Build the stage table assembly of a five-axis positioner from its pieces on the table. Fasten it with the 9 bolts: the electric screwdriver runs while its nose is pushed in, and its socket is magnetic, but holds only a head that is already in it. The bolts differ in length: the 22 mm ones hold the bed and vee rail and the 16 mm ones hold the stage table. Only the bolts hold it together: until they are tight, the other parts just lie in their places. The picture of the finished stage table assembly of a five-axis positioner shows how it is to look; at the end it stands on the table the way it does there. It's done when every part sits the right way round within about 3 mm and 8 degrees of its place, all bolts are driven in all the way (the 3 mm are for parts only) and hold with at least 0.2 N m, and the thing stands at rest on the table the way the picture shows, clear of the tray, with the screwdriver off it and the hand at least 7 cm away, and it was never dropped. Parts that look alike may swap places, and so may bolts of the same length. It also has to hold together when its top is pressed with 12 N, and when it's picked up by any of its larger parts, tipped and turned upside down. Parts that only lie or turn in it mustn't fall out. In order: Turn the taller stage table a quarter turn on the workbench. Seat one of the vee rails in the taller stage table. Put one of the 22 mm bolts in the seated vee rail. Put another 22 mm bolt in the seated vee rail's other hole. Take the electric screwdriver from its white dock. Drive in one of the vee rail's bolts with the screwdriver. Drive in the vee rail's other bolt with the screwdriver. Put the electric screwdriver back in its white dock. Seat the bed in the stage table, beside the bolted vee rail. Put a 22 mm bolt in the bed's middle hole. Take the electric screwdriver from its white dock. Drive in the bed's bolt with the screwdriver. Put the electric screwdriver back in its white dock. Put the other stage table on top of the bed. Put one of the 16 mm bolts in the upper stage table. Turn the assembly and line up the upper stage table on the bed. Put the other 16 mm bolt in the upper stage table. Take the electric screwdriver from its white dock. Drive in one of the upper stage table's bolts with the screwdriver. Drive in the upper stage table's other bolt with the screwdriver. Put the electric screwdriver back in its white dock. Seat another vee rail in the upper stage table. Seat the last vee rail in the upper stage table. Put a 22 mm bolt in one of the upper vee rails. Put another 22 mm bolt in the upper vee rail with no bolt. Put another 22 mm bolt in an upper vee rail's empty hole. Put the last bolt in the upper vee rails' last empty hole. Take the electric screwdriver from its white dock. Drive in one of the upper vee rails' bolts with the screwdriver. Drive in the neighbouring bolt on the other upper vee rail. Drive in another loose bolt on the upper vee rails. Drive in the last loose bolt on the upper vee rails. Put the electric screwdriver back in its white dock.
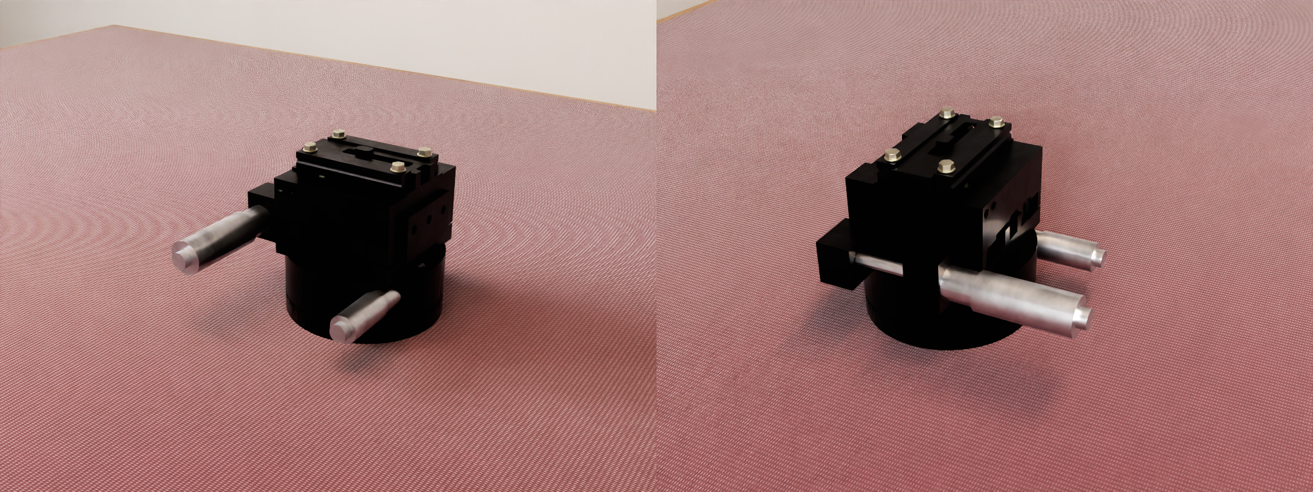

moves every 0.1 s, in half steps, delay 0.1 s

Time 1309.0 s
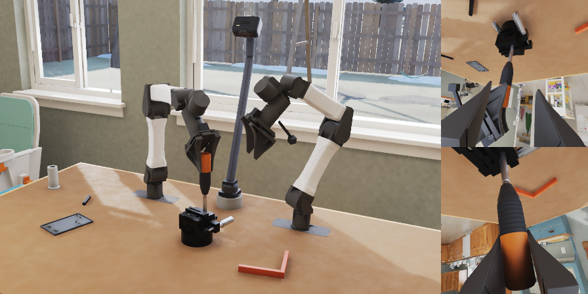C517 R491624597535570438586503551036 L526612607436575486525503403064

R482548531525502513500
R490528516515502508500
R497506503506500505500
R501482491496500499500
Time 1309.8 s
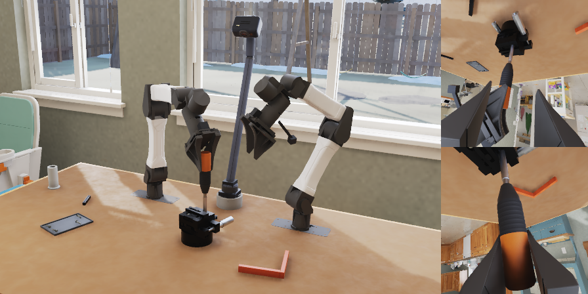C517 R491622596535570437586503551036 L526612607436575486525503403064

R473404494478508488500
R442404501478514490500
R414416505481520491500
R395424513481526493500
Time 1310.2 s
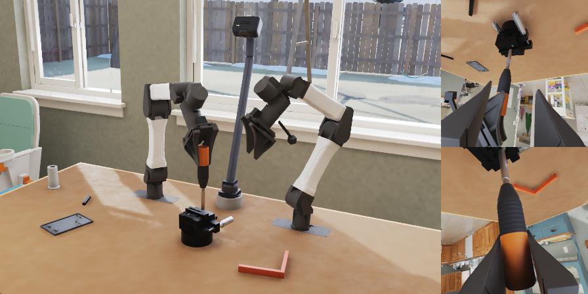C517 R487616597533569436588503548036 L526612607436575486525503403064

R386430524481528493500
R380440532482530495500
R376446532484534496500
R372452520484538496500
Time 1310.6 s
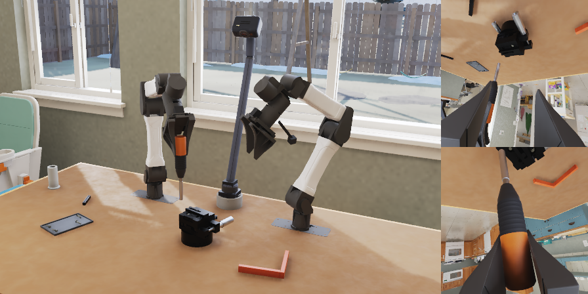C517 R468611603523568431594503534036 L526612607436575486525503403064

R370456504482540497500
R368460492480544498500
R367462488481546500500
R367460490484546501500
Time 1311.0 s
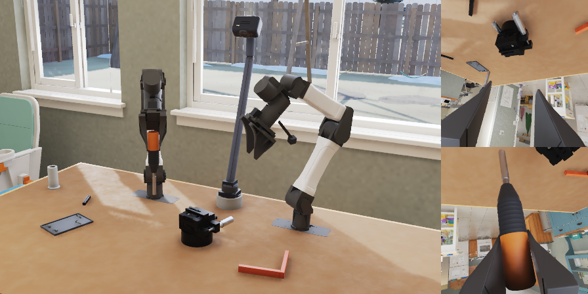C517 R445609607505569427599504510036 L526612607436575486525503403064

R364460493482546501500
R363456502482546501500
R363454510482546503500
R364456521483546505500
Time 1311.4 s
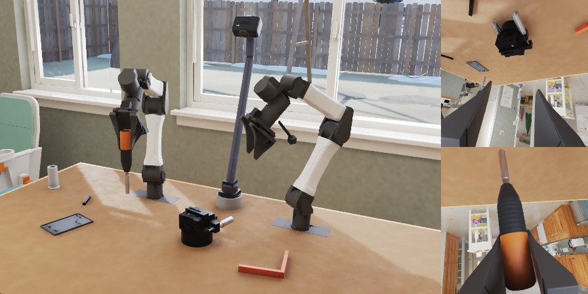C517 R423609608485569429598504483036 L526612607436575486525503403064

R366460528483546507500
R367460538483546507500
R370460546484546509500
R373458557484546509500
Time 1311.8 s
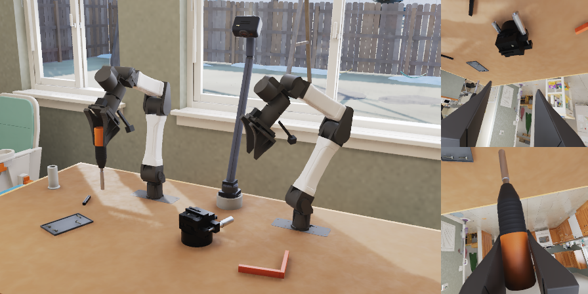C517 R401609615466569436590504457036 L526612607436575486525503403064

R377458565485546511500
R383456575485546513500
R389456582487546512500
R394458591487546512500
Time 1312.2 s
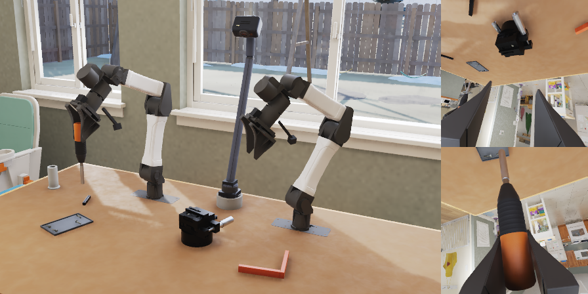C517 R381608628450569448575505434036 L526612607436575486525503403064

R399458595490546514500
R408458603490546516500
R416458607490544516500
R422460616491544517500
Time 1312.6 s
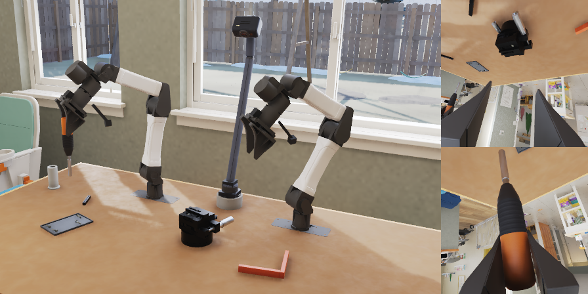C517 R366607645438569463554505416036 L526612607436575486525503403064

R428460620493546517500
R432460621495546516500
R435458624495544518500
R430460620497542518500
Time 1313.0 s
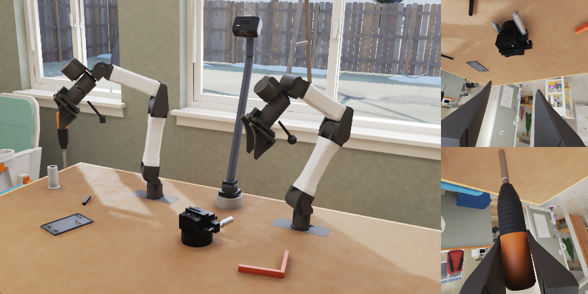C517 R356607666430569481530505405036 L526612607436575486525503403064

R418464615498540520500
R407470606498536520500
R401474601500534519500
R404476603500532521500
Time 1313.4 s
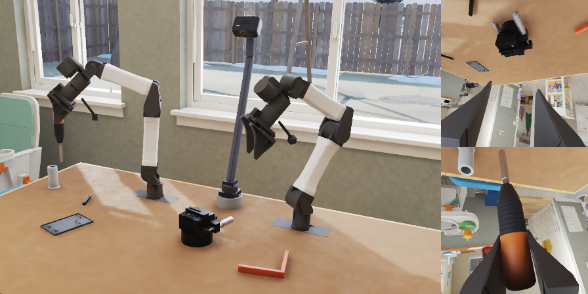C517 R346608686428569498507505400036 L526612607436575486525503403064

R408476603502530520500
R420478600502526520500
R433476587502522520500
R449482566502516520500
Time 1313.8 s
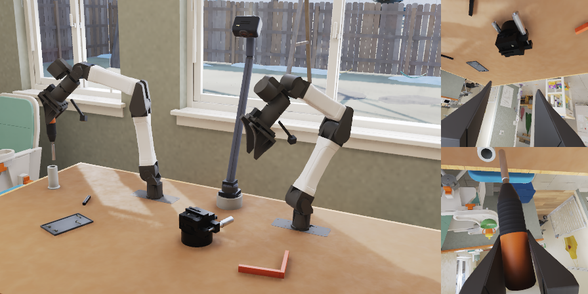C517 R333611703429569511490505401036 L526612607436575486525503403064

R465488542
R473488523504506520500
R477492513
R482482510
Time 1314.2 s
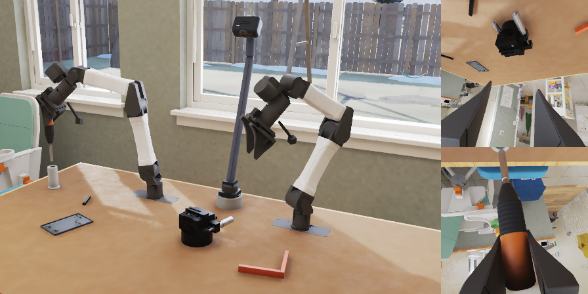C517 R329616710429569516483505402036 L526612607436575486525503403064

hold
hold
hold
hold
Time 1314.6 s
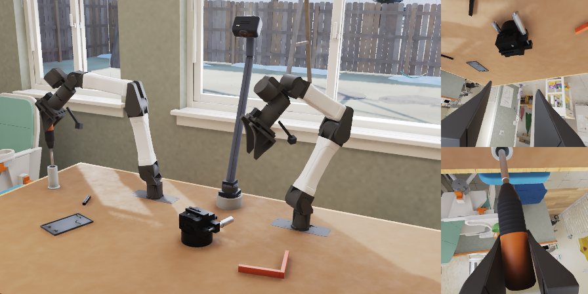C517 R328620711431570516483506402036 L526612607436575486525503403064

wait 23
R483450505
R482460503503500524500
R482474501
R481486500
R482494501505500522500
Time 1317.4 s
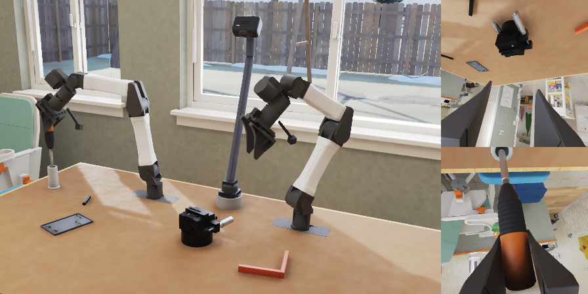C517 R328622711430569516483505402036 L526612607436575486525503403064

R482498501
R482502501
R480502504
R478500505
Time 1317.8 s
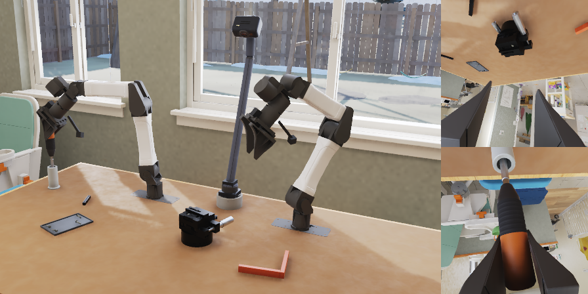C517 R329630710430569516483506402036 L526612607436575486525503403064

R475496501
R475490499
R474480504
R473474502
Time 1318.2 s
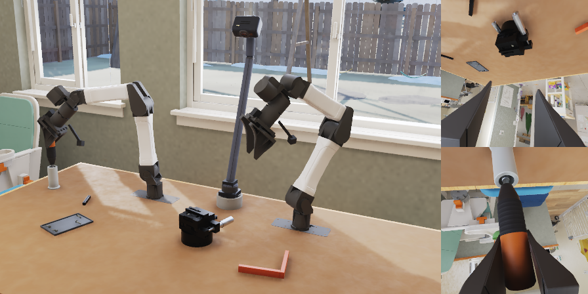C517 R328638711430569516483506402036 L526612607436575486525503403064

R473470502
R473466502503498522500
hold
hold
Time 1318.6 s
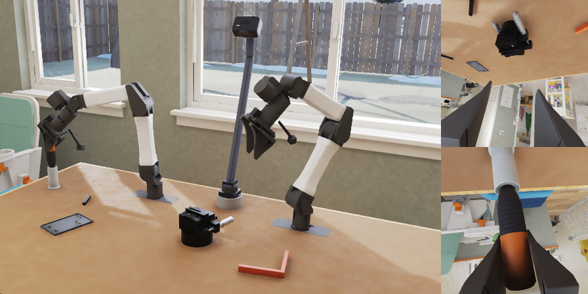C517 R328642711430569516483505402036 L526612607436575486525503403064

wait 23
R475454501
R481464500503500516500
R487478500501500510500
R492488500500500506500
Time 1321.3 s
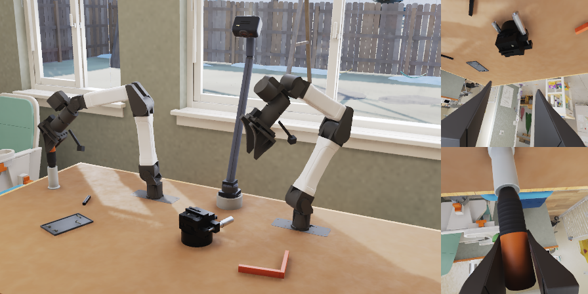C517 R328643710430569516483505402036 L526612607436575486525503403064

R496496499501498502526
R496496495501498502500
hold
hold
R498498499
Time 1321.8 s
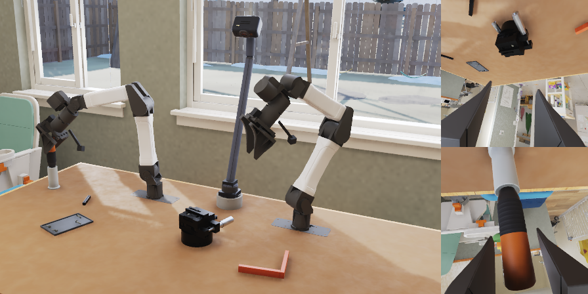C517 R328643711430569516483506402062 L526612607436575486525503403064

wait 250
R499496498
R510486497
R522474495
R533464490500500500500
R541460492500500500497
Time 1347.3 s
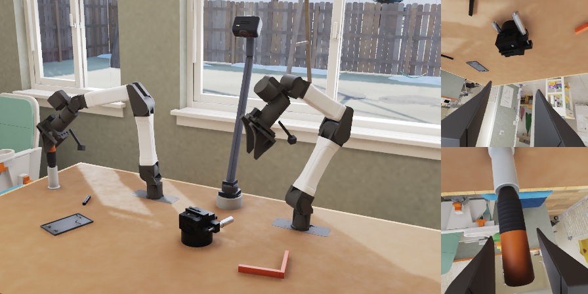C517 R330641710429569516484506402062 L526612607436575486525503403064

R549460489501498498507
R554464484503494495481
R561486467507482489500
R566510455512472484465
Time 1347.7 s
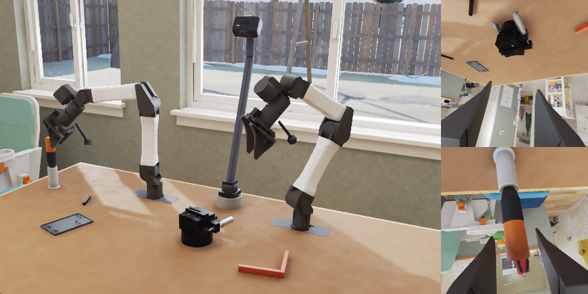C517 R337635708431570515485506401059 L526612607436575486525503403064

R566532449514466479500
R567542452516464476500
R564546455516462476500
R559546459516462476500
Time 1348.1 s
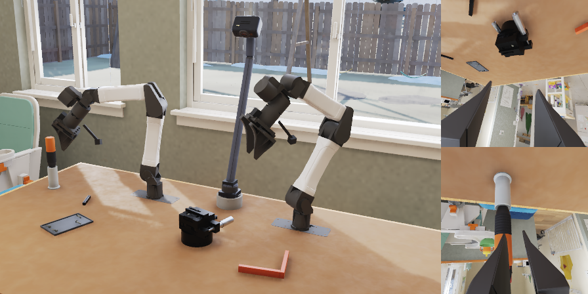C517 R348639701436577509503514401024 L526612607436575486525503403064

R552544463514462479500
R546542465514462479500
R540540467514460479500
R536538468514460479500
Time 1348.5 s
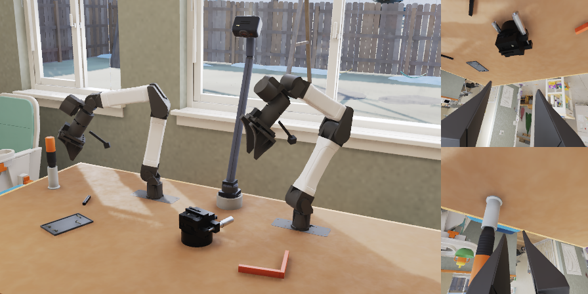C517 R357646694446584503527521406024 L526612607436575486525503403064

R532536469515460481500
R533538471514460479500
R533538471514458479500
R532538474514458479500
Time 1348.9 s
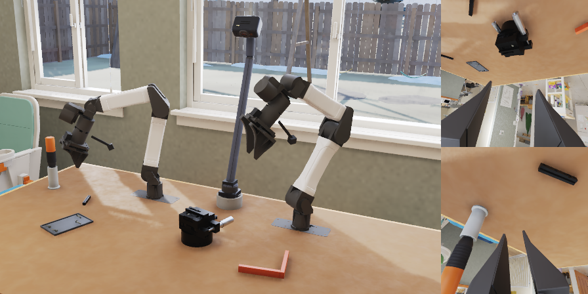C517 R362652689455589499551524417024 L526612607436575486525503403064

R532536476513458479500
R532536476513460479500
R532534476513460479500
R530532476513458479500
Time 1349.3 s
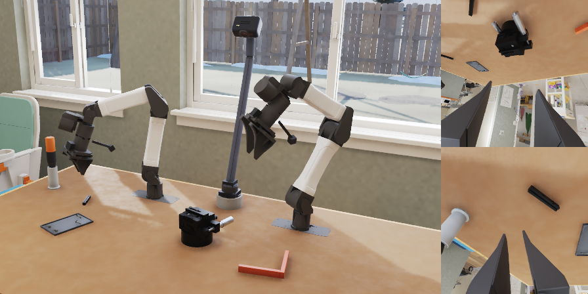C517 R367658684466594497572523434024 L526612607436575486525503403064

R528530477513458479500
R525530478513458481500
R520530475511458480500
R513528473511458480500
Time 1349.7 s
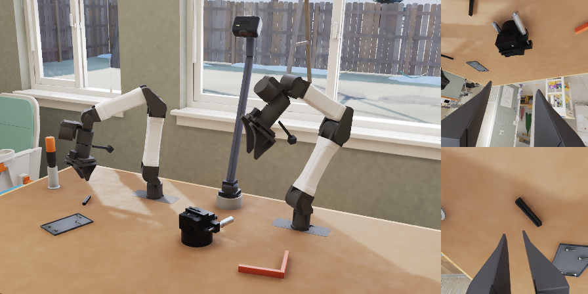C517 R372663680478597497588519456024 L526612607436575486525503403064

R508528470511458480500
R500524466511458482500
R497524463511458482500
R497526463509458483500
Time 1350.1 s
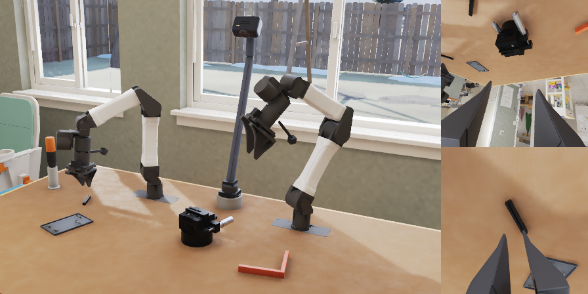C517 R373668676490599499597510480024 L526612607436575486525503403064

R499534471508466485500
R500538481505478490500
R500536487503488495500
R502532493
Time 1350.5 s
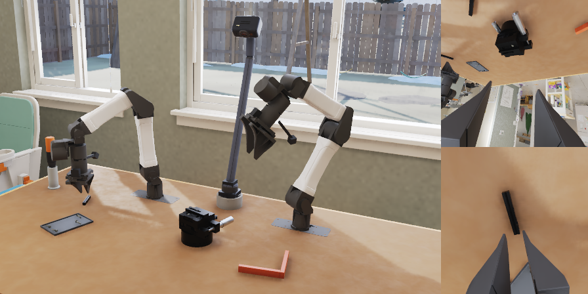C517 R373673670498600503600502500024 L526612607436575486525503403064

R504522499
hold
hold
R502506499
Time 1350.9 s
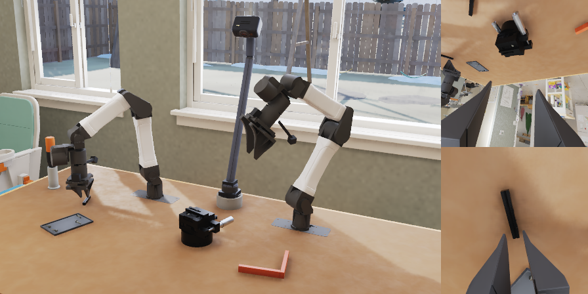C517 R373677670499600503600501502024 L526612607436575486525503403064

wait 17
R501514502
R502526506502500499500
R502532506
R500530506500500500500
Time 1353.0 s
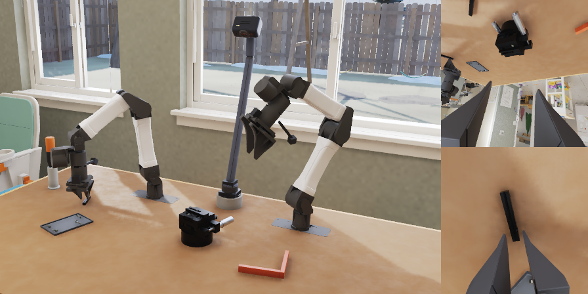C517 R373679670499600503600501502024 L526612607436575486525503403064

R499522504
R499512504500502500500
hold
hold
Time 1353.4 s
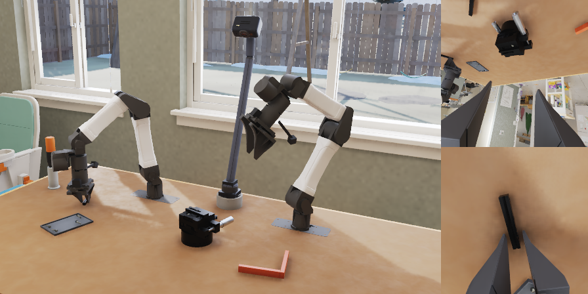C517 R373682671498600503600502501024 L526612607436575486525503403064

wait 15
R501506502502500499476
hold
hold
hold
R501498502
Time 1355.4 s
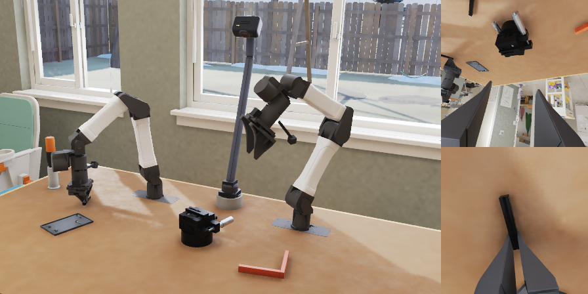C517 R373682671498600503600501502010 L526612607436575486525503403064

R500488500500500500500
R499474498
R497460497
R494454495
R495456497
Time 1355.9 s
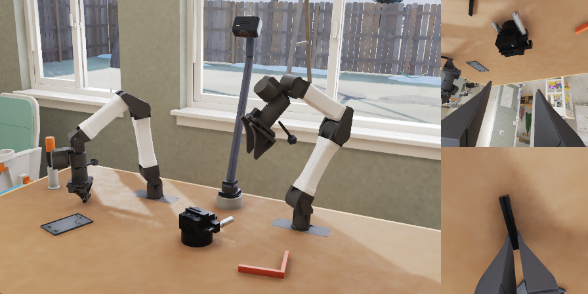C517 R373678670499600504600500501010 L526612607436575486525503403064

R498468499
R499480498
hold
hold
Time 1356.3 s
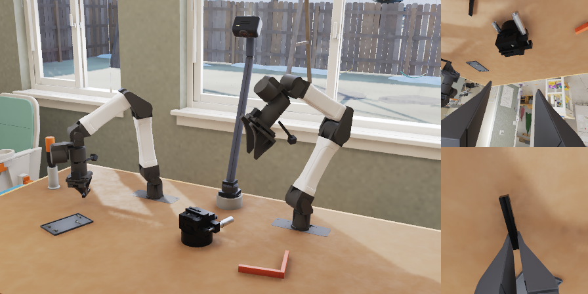C517 R373674670499600504600501501010 L526612607436575486525503403064

hold
R498492499
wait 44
R496492495499496504500
R494492479503486510500
R493490464505474515500
R496490451508464519500
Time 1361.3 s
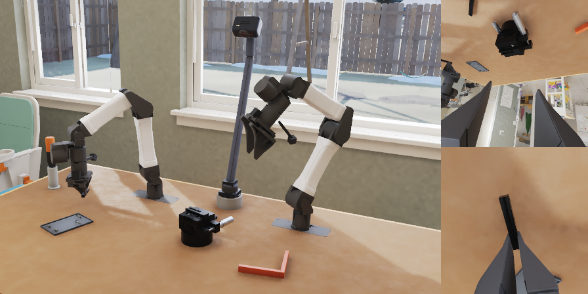C517 R373674668496600504600503506010 L526612607436575486525503403064

R499488448508460520500
R500486446508460520500
R501484443509460522500
R503482441507460523500
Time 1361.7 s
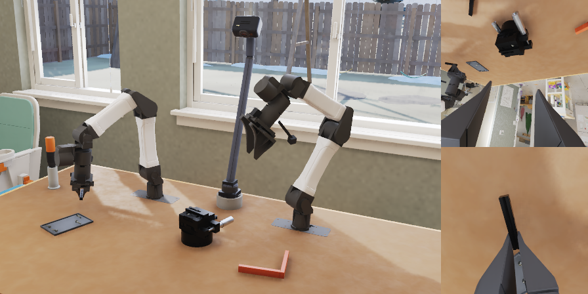C517 R373672659484599506595513528010 L526612607436575486525503403064

R506480438507460523500
R510478436505460524500
R514478435506460525500
R520478435504460526500
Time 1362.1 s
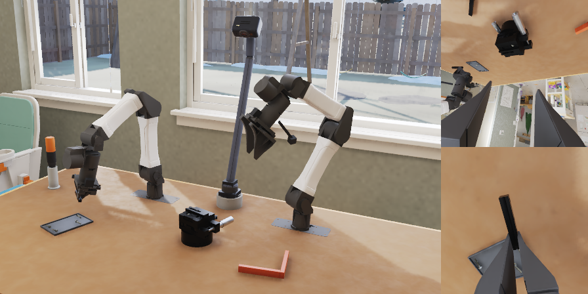C517 R374669648471595504583523550010 L526612607436575486525503403064

R524476436504460526500
R528474435502460527500
R530472434502460527500
R534472433500460527500
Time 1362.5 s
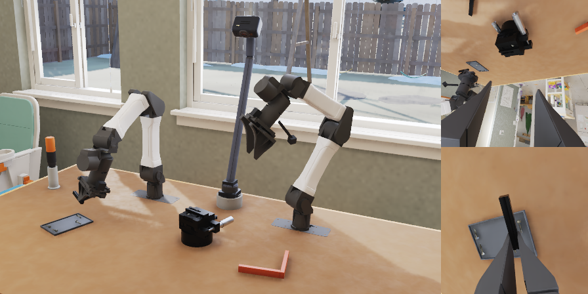C517 R379666637457590498565532569010 L526612607436575486525503403064

R538472434500460527500 L496498499500500500497
R545468434498460528500 L481494500502504499500
R551466434496462526500 L463490497502508501494
R556462437496462526500 L444486496505514503500
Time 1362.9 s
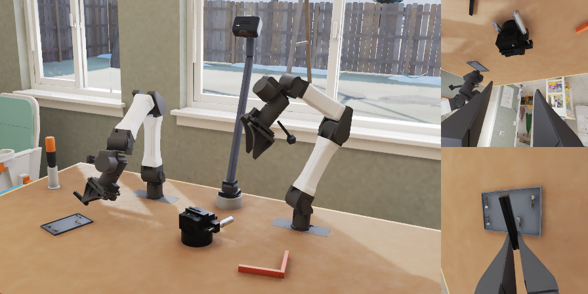C517 R386662626446583486542540581010 L525612607436576487524504403055

R561462440494462527500 L427484495507520504492
R567462444494462527500 L408484493512526505500
R572462447492462528500 L393486493512530507492
R577458451492462528500 L383492492515532508500
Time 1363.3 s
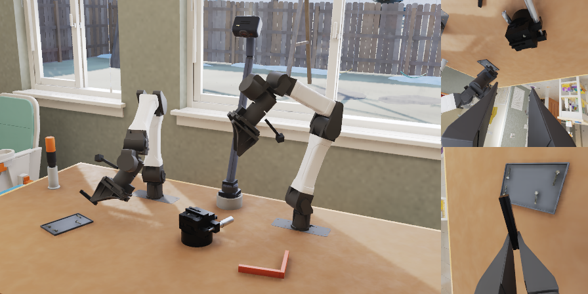C517 R397657616440575471516547587010 L512610606434575499512509401039

R583458456489462526500 L379496493516532510491
R587456463487462527500 L375500494516532510500
R593454468485464526500 L375506494516532510494
R596454473485464526500 L377516494516532510500
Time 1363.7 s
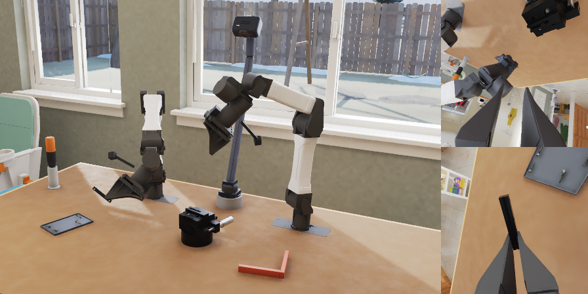C517 R411651609439564453489552585010 L491609605432571518493518402024

R600452480484464524500 L379524495516532510500
R605452489482464524500 L385534500516532510500
R606452497480464523500 L394540503516530510500
R606452503480464523500 L408538507513526509500
